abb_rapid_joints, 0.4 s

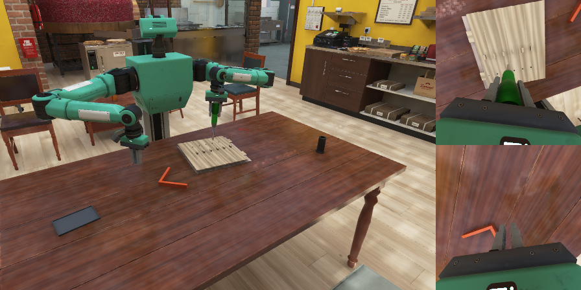R joints 86 65 -88 112 -92 89 -77, 528 -347 132, 0 0 -100, -83 -56 0, 12. L joints 85 44 -74 132 94 -96 57, 411 133 210, 2 -10 -100, -51 -86 8, 37. Torso joints 565. Base. Camera 1598 -678 747, -73 51 -45, 57 82 1
T_ROB_R: MoveAbsJ [85.9,64.8,-88.3,111.9,-92.5,88.8,-76.8], vmax, fine, tool0;
T_ROB_R: g_MoveTo 12.0;
T_ROB_L: MoveAbsJ [84.5,44.1,-74.0,132.1,94.3,-96.0,57.0], vmax, fine, tool0;
T_ROB_L: g_MoveTo 37.2;
Set_torso [564.6];
Set_base [0.0,0.0,0.0];

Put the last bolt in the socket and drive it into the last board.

T_ROB_R: MoveAbsJ [85.9,64.8,-88.3,111.9,-92.4,88.8,-76.9], vmax, fine, tool0;
T_ROB_L: MoveAbsJ [83.8,53.4,-74.0,135.5,95.3,-99.7,51.2], vmax, fine, tool0;
T_ROB_L: g_MoveTo 0.0;
